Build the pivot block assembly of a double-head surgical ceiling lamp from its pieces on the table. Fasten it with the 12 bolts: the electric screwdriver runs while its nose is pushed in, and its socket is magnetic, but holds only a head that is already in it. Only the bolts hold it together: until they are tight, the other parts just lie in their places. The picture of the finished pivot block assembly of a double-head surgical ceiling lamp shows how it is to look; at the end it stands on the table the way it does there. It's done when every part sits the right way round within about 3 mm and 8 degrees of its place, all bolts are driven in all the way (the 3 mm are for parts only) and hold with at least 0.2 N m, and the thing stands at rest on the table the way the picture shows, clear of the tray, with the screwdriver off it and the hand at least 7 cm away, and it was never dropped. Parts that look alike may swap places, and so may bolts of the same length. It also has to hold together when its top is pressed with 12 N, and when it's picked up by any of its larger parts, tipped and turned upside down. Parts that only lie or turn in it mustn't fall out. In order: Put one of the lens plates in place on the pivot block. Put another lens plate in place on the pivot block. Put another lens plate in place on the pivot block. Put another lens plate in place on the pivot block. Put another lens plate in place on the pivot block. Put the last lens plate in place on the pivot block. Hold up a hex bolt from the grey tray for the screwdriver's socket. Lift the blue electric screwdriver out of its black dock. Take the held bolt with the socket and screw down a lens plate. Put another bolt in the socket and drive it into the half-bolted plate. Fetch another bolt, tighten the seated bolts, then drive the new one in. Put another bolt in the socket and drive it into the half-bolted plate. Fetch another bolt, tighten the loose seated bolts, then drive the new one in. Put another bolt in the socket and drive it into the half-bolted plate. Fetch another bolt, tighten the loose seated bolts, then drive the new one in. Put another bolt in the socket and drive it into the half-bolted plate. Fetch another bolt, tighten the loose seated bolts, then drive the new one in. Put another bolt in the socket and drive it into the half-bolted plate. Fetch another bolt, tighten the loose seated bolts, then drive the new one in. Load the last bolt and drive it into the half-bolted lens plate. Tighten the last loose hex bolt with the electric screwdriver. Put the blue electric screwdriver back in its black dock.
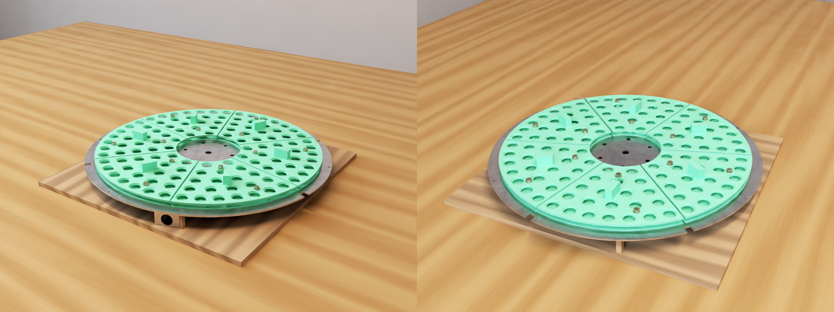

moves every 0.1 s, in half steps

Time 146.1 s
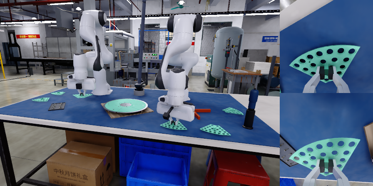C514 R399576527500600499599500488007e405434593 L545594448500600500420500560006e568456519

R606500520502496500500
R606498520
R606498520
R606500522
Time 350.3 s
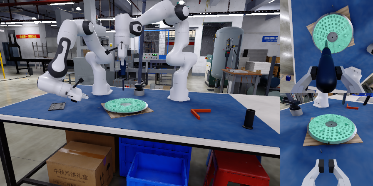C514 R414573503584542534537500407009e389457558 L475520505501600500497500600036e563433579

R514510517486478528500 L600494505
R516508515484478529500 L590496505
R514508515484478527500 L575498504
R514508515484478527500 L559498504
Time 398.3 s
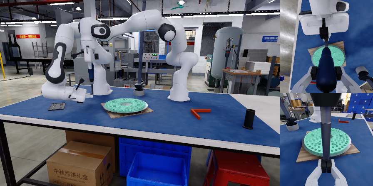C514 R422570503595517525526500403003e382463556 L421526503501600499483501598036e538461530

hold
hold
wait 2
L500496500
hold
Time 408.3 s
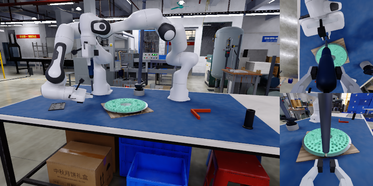C514 R422570503595517525526500403014e382463556 L421520503501600500496500600036e538461531

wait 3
R498500500500500500496
R491500498499500502500 L512498505
R480502495498500507500 L528498512
R458504490495500514500 L555498522
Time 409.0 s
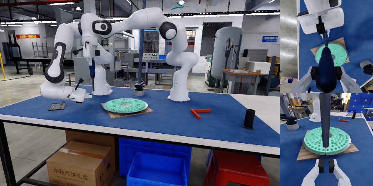C514 R420570503595519525526500403010e382462556 L424520504501600499496501600036e541458531

R438508488493500522500 L577504529
R430510492493498529500 L590512534
R432512500492496533500 L593522537e572440542
R435512505490494535500 L594526539
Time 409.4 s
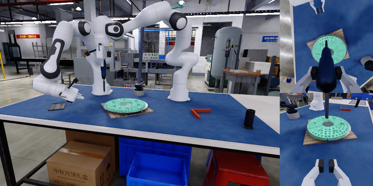C514 R406573502589538525527500404010e382459559 L442523511500600499496501600036e556445538

R435510505488494536500 L593526537
R444510507489496530500 L582522534
R454508505492496525500 L568518527
R460508504493496522500 L559518523
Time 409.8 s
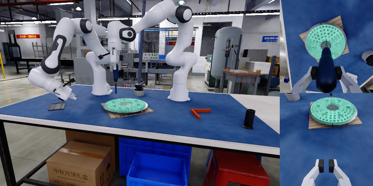C514 R393575503577558524530500405010e385454563 L459528518500600500496500600036e565435557

R456508505492496525500 L566522525499500496500e466488675
R444510507489496531500 L579524530
R436510507488496534500 L579514530496500501500
R436510507488494534500 L573514528
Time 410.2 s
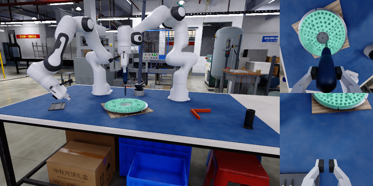C514 R382576504563575521533499405010e387450567 L475533524501600500497500600036e562434590

R434512508488494536500 L555522524
R435510505486494536500 L537530516
R434510506486496534500 L523530509
R434510506486496534500 L514522505
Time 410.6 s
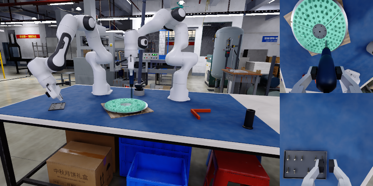C514 R367578506541590516536499407010e389447570 L484539527501600499497501600036e565435597

R435512505486496534500 L505512503
R439514504486494534500 L500504502
R448520506486494534500
R460526504487496530500
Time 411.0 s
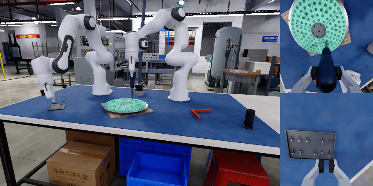C514 R355581507521598508540499408010e390446571 L485541528502600499497501600036e565435597

R472530505488498526500
R482530502491498521500
R490522500494498516500
R492514502497498511500
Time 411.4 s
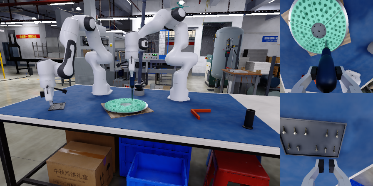C514 R349587508503600500542499409010e390448568 L485541528502600499497501600036e565435597

R496508501498498507500
hold
hold
hold
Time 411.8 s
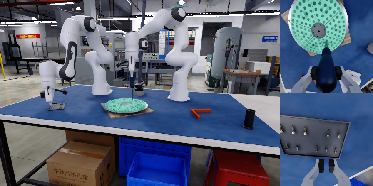C514 R349588508500600499543500410010e391449567 L485541527502600499497501600036e565435597

hold
hold
hold
hold
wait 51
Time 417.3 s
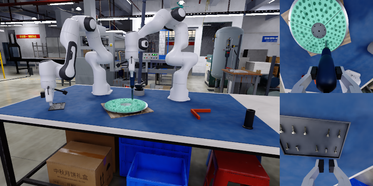C514 R349588508500600499543500409010e391449567 L485541527502600499497501600036e565435597

hold
hold
hold
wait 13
R500506500500502500500 L498502500
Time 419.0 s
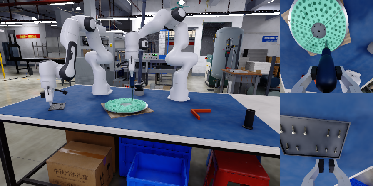C514 R349588508500600499543500409010e391449567 L485541527502600499497501600036e565435597

R500514500 L498506500e494502499
R500518500500502500500 L498508500
R500518500 L498506500
R500516500 L500504502
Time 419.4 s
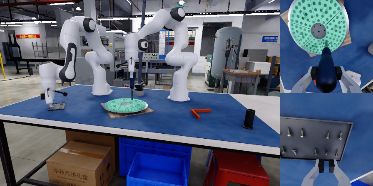C514 R349591508500600499541500409010e390451565 L485542528502600499497501600036e564435596

R500514500 L502504501
R500510500 L500504500
R500508500
R500506498 L500502500
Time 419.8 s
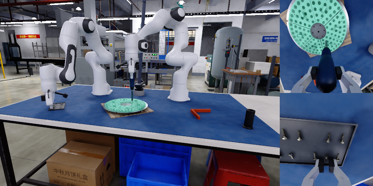C514 R349594508500600499541500409010e389453563 L485544528502600499497501600036e564435595

R500506500
hold
hold
hold
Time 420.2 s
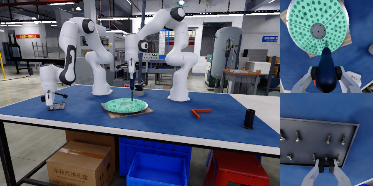C514 R349594508500600499541500409010e389453563 L485544528502600499497501600036e564435595

hold
hold
hold
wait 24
R500500500500500500503
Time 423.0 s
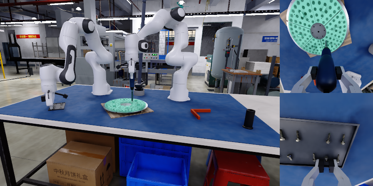C514 R349594508500600499541500409010e389453563 L485544528502600499497501600036e564435595

R500500500500500500503 L500500500
R500500500500500500503 L501502498
R502502500500500500494 L501502498
R502502501 L500502498
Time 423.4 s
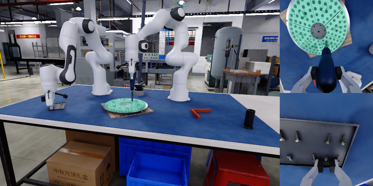C514 R349594508500600499541500409013e389453563 L485545527502600499497501600036e563435594

L498502500
R502500501 L500502500
R502500501 L500502500
L500502500
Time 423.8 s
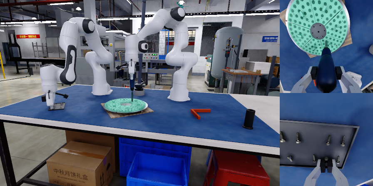C514 R350595508500600499541500409004e389453563 L485545527502600500497500600036e563434593

hold
hold
R500502500500500500495
hold
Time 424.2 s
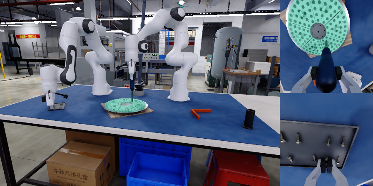C514 R350595508500600499541500409002e389453563 L485545527502600500497500600036e563434593

hold
L500502500
hold
hold
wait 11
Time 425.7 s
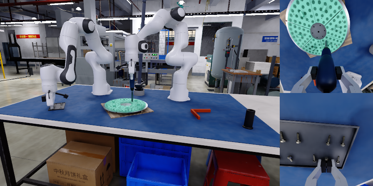C514 R350595508500600499541500409002e389453563 L485545527502600500497500600036e563434593

hold
hold
hold
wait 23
R500500500
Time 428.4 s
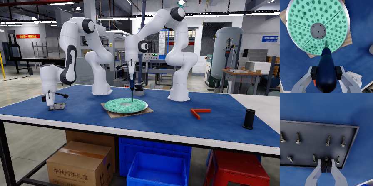C514 R350595508500600499541500409002e389453563 L485545527502600500497500600036e563434593

R500486500 L500504500
R502470500
R512458497502502493500 L500506500
R527460500507502486500
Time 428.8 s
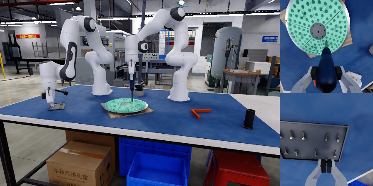C514 R351588508503600500540499408002e391450566 L485546527502600500497501600036e563434593

R545462497511502479500 L500506500
R559464496513504470500 L502508500
R565470495514504466500
R567478496516504463500
